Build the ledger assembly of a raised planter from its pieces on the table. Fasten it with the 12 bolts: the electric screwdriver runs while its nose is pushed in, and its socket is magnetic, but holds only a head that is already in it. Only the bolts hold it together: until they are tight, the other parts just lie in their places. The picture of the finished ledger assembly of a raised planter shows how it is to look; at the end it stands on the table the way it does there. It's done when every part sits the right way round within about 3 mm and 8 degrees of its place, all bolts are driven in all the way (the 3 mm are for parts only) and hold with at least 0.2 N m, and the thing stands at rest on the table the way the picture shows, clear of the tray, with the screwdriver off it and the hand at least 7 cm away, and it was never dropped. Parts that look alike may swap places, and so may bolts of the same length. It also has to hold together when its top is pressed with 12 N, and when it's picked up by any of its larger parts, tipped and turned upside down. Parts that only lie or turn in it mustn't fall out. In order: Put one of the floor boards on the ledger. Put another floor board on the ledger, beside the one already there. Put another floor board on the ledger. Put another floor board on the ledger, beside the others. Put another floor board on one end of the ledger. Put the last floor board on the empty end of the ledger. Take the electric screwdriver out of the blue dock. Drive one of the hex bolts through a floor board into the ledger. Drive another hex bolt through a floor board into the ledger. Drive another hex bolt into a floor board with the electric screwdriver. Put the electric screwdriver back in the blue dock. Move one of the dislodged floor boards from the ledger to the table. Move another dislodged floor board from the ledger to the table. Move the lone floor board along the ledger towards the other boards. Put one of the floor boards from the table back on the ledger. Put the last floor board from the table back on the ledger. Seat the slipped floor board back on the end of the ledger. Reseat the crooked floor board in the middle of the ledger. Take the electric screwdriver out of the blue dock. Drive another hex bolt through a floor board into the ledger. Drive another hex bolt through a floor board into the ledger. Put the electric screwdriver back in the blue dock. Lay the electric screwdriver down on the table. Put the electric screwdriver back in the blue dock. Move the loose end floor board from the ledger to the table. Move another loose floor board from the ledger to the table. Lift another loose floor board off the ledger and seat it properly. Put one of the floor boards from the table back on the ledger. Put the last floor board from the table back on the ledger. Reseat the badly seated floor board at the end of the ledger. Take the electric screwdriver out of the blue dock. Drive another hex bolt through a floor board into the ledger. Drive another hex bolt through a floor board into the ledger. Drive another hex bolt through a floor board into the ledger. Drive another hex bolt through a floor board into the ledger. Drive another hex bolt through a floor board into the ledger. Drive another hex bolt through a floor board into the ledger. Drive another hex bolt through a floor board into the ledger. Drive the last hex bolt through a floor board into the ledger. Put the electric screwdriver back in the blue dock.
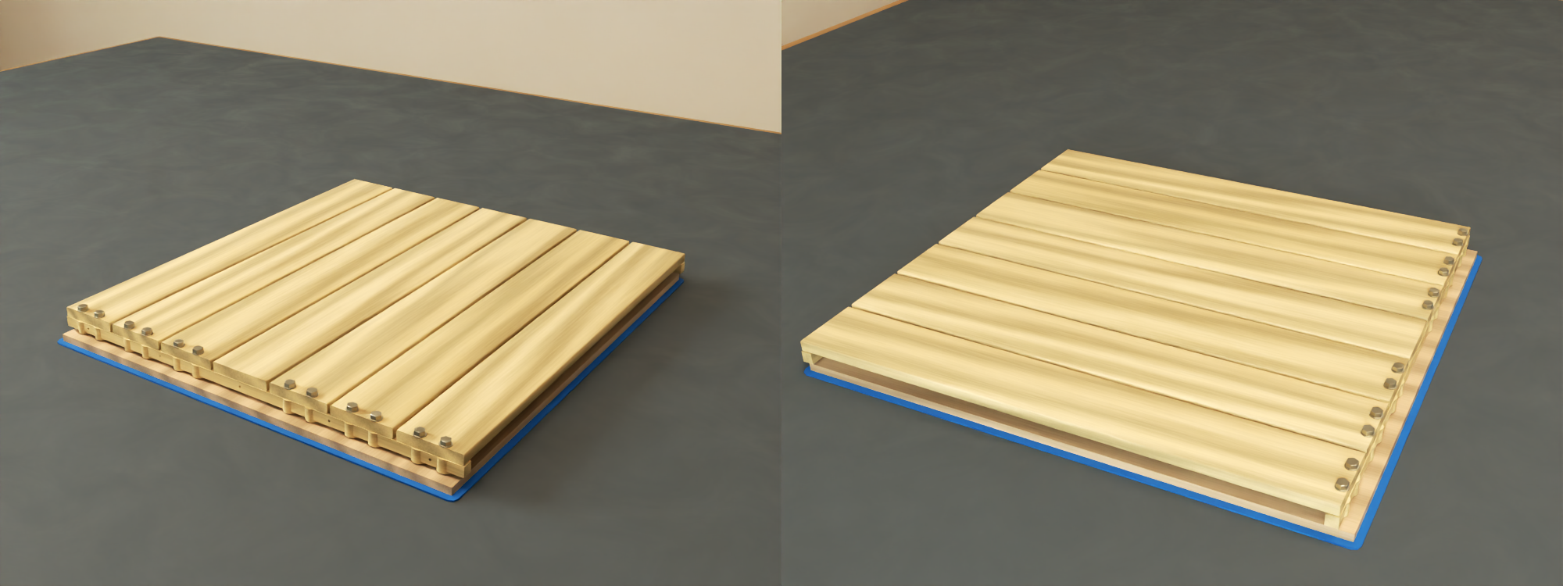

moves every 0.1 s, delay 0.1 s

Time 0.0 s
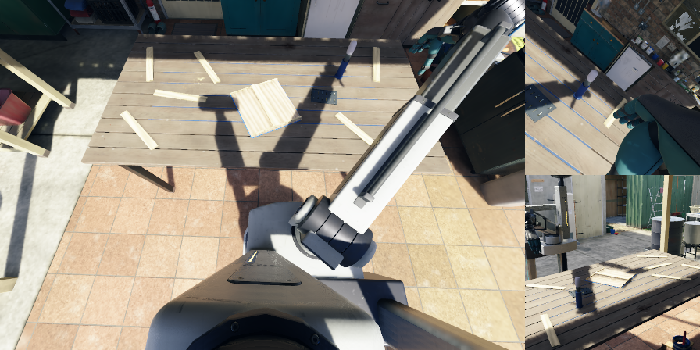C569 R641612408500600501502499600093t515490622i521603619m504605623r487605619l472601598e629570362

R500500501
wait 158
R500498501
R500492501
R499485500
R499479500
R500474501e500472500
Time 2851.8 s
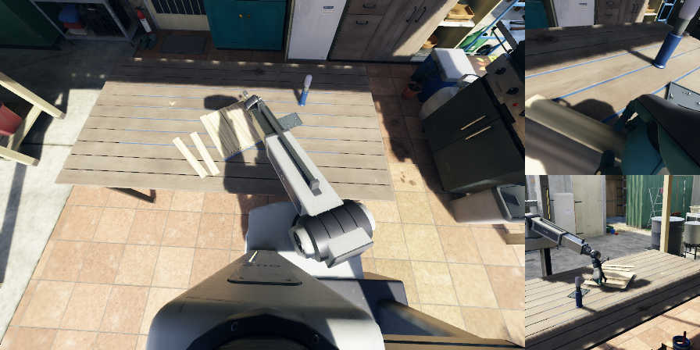C569 R489718431454587518581533549013t517525604i517572605m507533570r492529564l483531557e498659382

R501501500490501516500
R501501500490501516500
R501501500490500516500
R502501500490500515500
R503502501490501515500
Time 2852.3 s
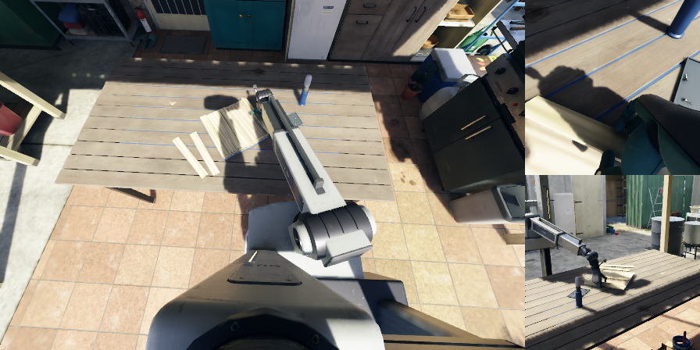C569 R488718430433574505569560541013t517525604i517572605m507533570r492529564l483531557e510658390

R502502501491501515500t500508498
R501502500493500511500
R500503499497500505500
R499503499
Rt501507497i501492496
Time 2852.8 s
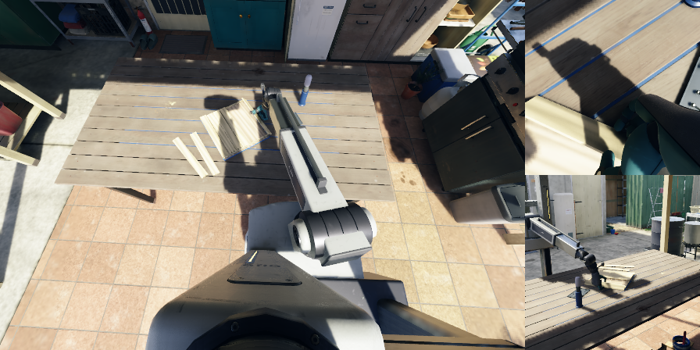C569 R488719430422563499559573534013t517525605i518572605m507533570r492529564l483531557e516660394

R499501499501498497500t500503499i500496499
R499500499502497492500t500499500i500501500r500500501
R498499499503496488500r500500501
R498498499504495487500r500500499
R498498499504496486500t500498500i500501500r500500499
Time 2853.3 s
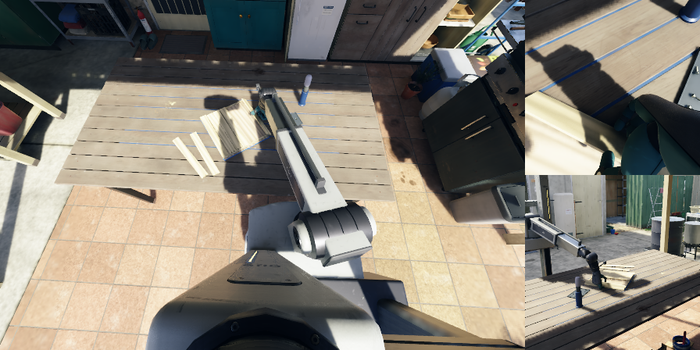C569 R487719429433574498567561541014t517524605i517573605m507533570r492529565l483531557e509658392

R499500500503497486500t500497501i500502500
R499502500503498486500t499494502i499506500m500500503r500500502l500500502
R499502499504498486500i499506500m500501508r500500503l499501505
R499501499504498486500i499504500m500502509r499501510l500500506
R499501499504498486500m500502509l500501509
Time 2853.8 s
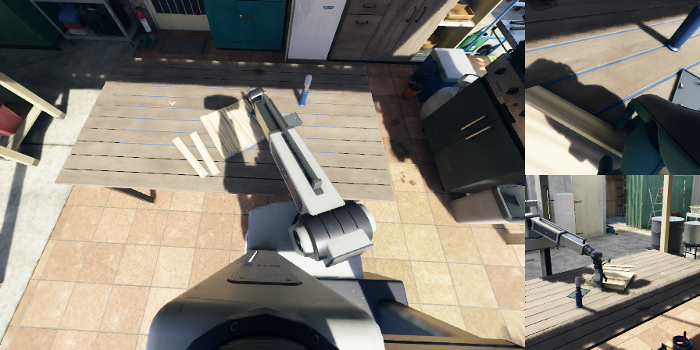C569 R487720428455589501579539548023t516518607i517579605m507534577r492529569l482531561e497658389

R500502500504499487500m500502508l500501505
R500503500505500488500m500502507r500502504l500501506
R501503501506500489500l500500505
R501502501507500489500r500501502l500500504
R503501502506500491500r500500501
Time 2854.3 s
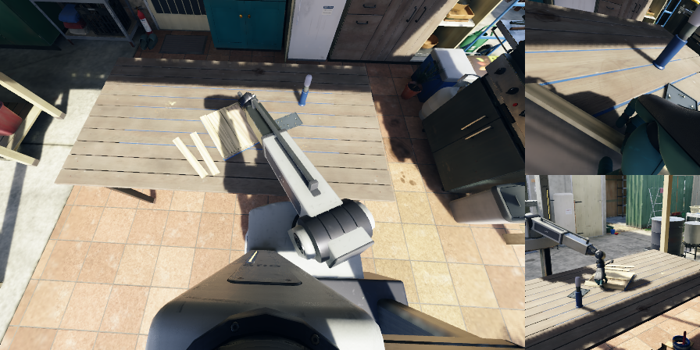C569 R488722429478597511585513551025t516518607i516579605m507536586r491531578l482532570e488662385

R505501503504500494500
R507501503
R508500503499500501500
R507498504497500504500
R506497503496500508500
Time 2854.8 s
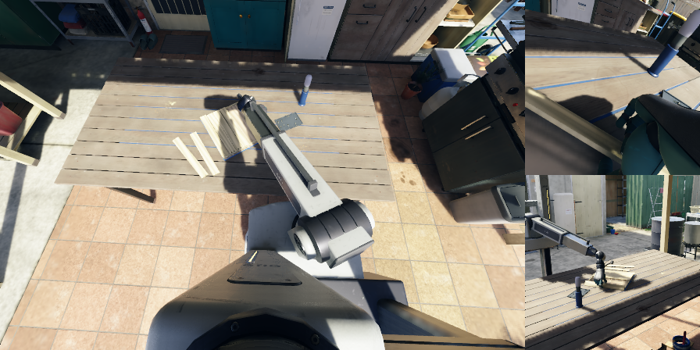C569 R491721431477597511585514551025t516517607i516579605m507536586r491531578l482532570e489662385

R506497503495500509500
R507496504495500507500
R508495505497500504500
R509495505
R511496506
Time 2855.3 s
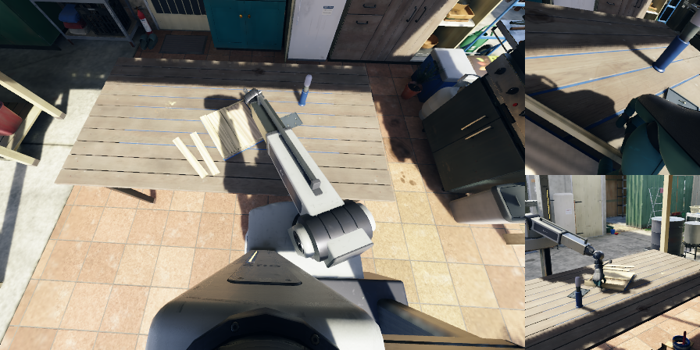C569 R494719432469595506583524550025t516517607i516579605m507536586r491531578l482532570e497659390

R514498508
R515499509501500499500
R515500509502500498500
R508500504506501497500
R499498499511501497500
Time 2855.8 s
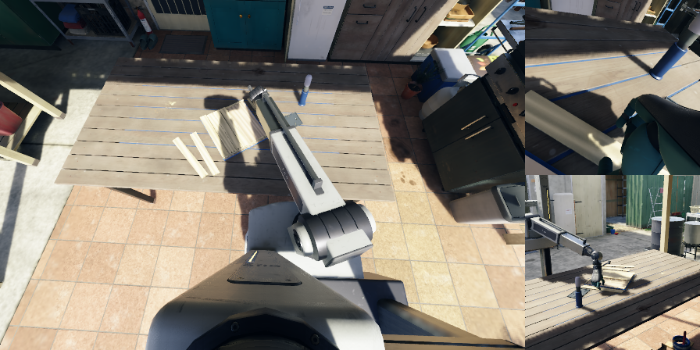C569 R501719436471595510584520551025t516517607i516579605m507536586r491531578l482532570e501659391

R493496496514502497500
R492495495514502498500
R495497497510501499500
R498499499505500500500
hold
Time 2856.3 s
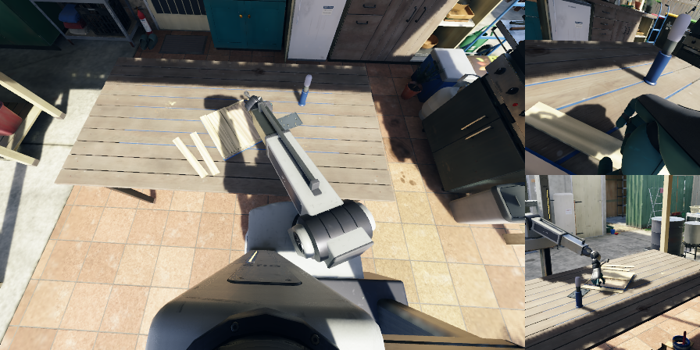C569 R497717435475592529585507552025t516517607i516579605m507536586r491531578l482532570e497662381

hold
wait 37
R501503500
R501508500499500501500
R502511501
R503512502499501502500
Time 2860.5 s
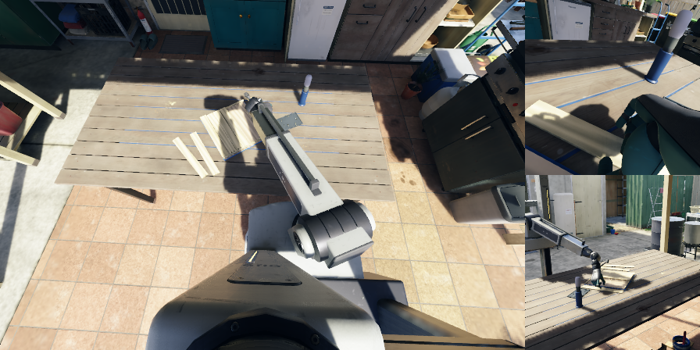C569 R498720435474592528585508552025t516517607i516579605m507536586r491531578l482532570e497664382

R502510501
R501507500
R500505500
R500505501
R500504501
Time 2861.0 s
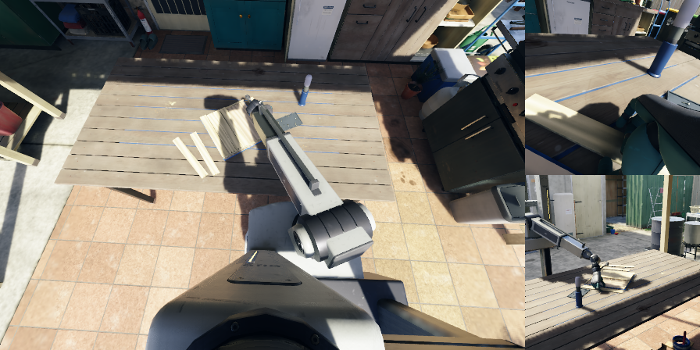C569 R498724435473592528585509551025t516517607i516579605m507536586r491531578l482532570e497667382

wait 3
Ri499500501
hold
hold
Ri499500502
hold
Rt500501499
Rt500504498i500496501
Rt501504498i501495500
Rt501504498
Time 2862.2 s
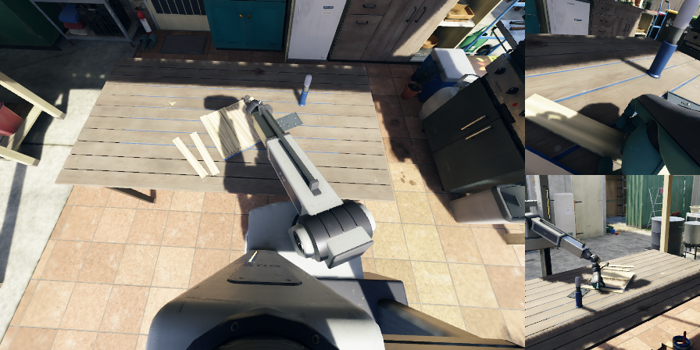C569 R498724436474592528585509551022t516520606i516578605m507536586r491531578l482532570e497668383

Rt501504499i501495500
Rt500505499i500496501
Rt500502500i500496501
Rt500502499i500498500r500500499
Rt500505498i500495498m500498497r500499496l501500497
Rt501509497i501492497m500498496l502499496
